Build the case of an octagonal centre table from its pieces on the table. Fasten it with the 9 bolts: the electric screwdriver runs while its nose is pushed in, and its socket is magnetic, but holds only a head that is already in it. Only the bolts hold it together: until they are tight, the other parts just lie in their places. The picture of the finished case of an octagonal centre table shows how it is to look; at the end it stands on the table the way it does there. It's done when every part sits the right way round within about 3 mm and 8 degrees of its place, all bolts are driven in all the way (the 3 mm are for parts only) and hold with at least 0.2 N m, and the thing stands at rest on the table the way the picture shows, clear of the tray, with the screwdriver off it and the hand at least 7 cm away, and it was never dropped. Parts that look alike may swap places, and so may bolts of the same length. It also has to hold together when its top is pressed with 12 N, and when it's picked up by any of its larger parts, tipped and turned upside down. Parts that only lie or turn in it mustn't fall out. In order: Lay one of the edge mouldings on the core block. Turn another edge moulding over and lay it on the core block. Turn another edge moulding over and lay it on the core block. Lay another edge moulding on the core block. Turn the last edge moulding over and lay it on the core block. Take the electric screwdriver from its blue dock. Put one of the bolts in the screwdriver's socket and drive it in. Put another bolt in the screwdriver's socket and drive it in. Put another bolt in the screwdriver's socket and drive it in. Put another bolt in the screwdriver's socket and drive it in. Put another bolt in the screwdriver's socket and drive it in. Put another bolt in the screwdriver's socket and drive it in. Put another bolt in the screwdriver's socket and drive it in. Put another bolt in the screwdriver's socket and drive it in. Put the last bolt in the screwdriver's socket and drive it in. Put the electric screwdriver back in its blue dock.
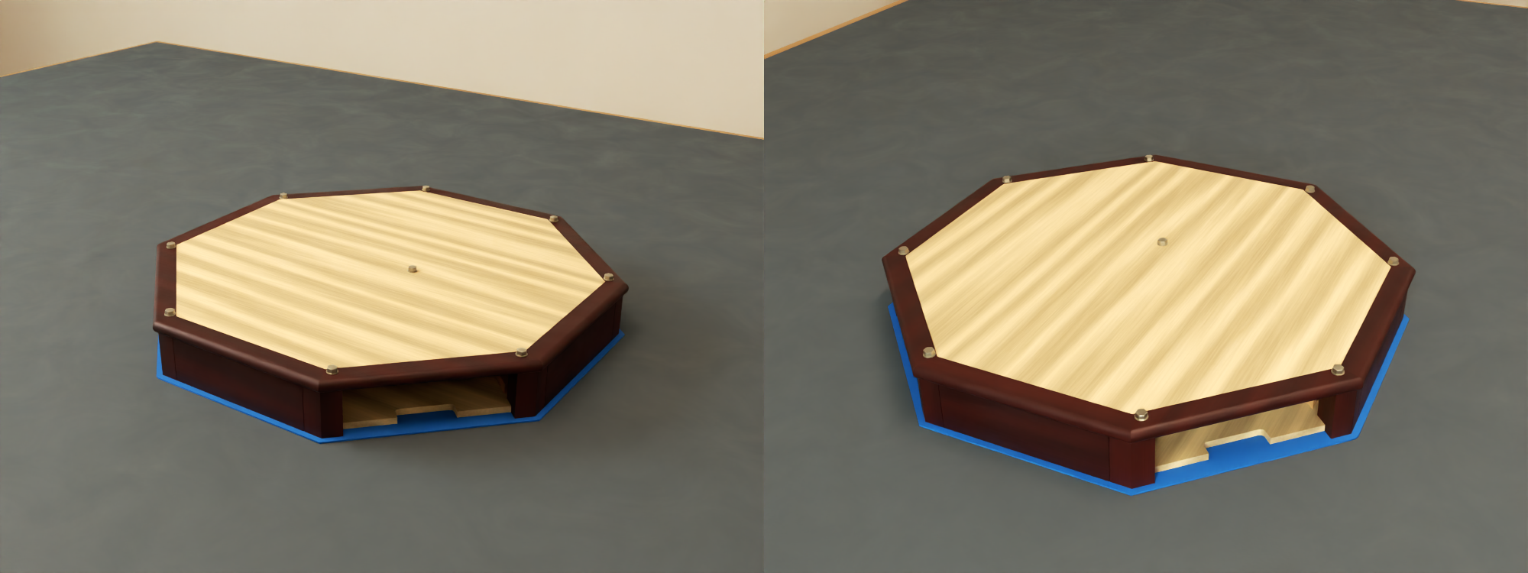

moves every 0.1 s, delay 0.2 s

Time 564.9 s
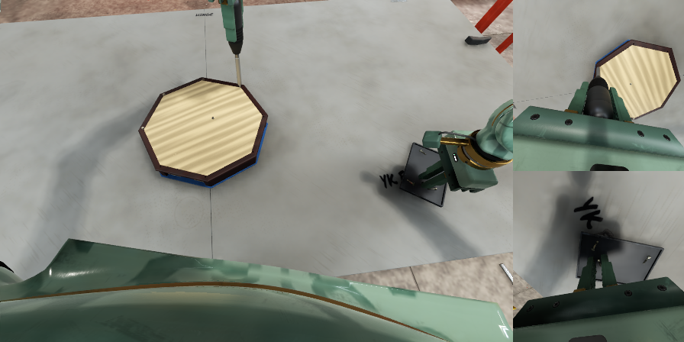C565 R599620298500600501508499600012e635532243 L487575368500600501472501404036e438517315

R500503499 L500502499
R500502500 L500503499
R500501500
hold
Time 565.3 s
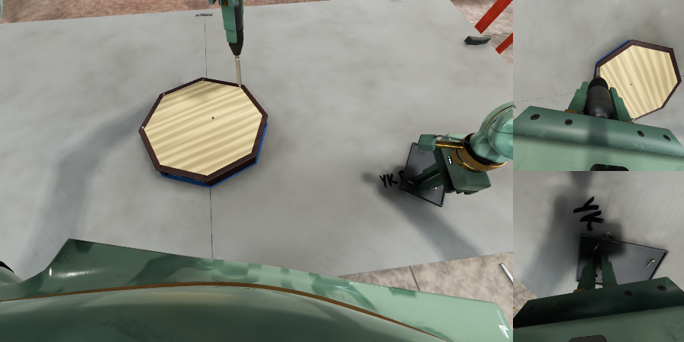C565 R599621298500600501508499600012e634532244 L487576368500600501472501404036e438517315

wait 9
L500502500
R500501500500500500488 L500503500
hold
hold
hold
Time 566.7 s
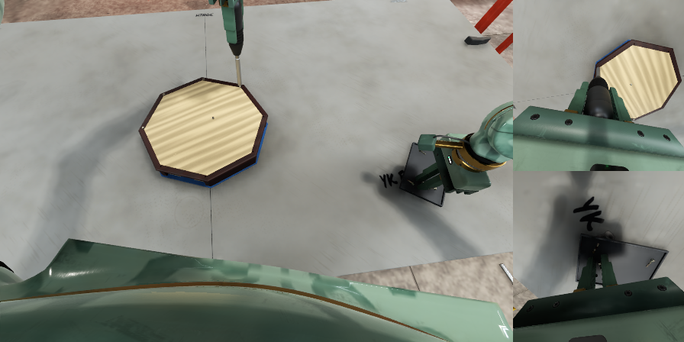C565 R599621298500600501508499600006e634532245 L487576369500600501472501404036e438518315

hold
L500503500
hold
R500500500 L500503499
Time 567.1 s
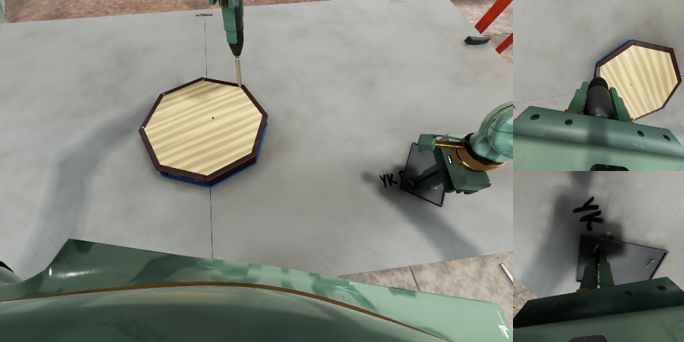C565 R599621298500600501508499600006e634532245 L487576369500600501472501404036e438518315

R500498501 L500503499
R500494503
R500493505 L499503500
R500497506
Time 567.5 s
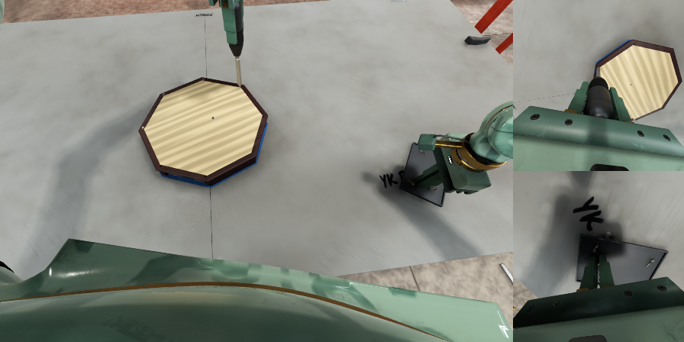C565 R599621299500600501508499600006e634532244 L487576368500600501472501404036e438518315

R500502507
R500505504 L500503499
R500505501
R500503500 L500503499
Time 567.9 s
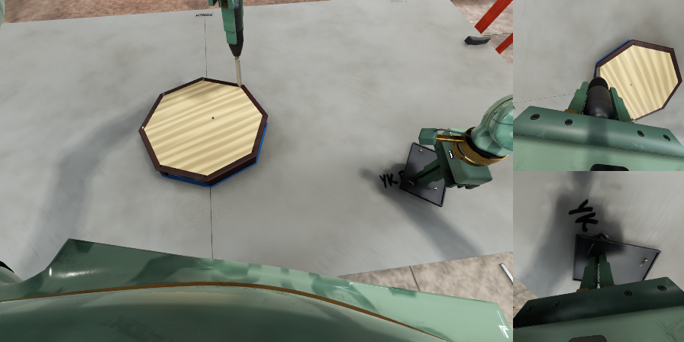C565 R599620301500600501508499600006e634532247 L487576368500600501472501404036e438518315

R500501500500500500514 L500504500
R500501500500500500506
hold
hold
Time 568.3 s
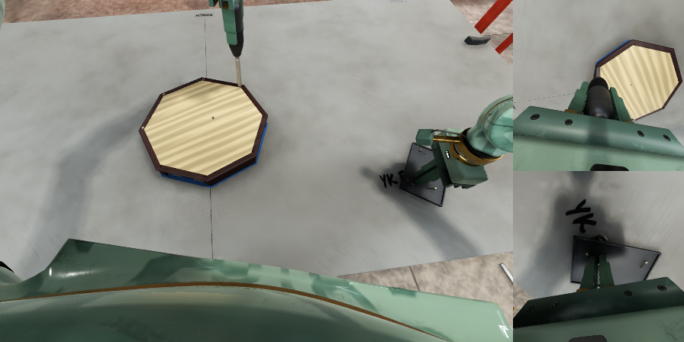C565 R599621302500600501508499600019e634532247 L487577369500600501472501404036e438518315

hold
hold
R501500500
R503499501 L499504499
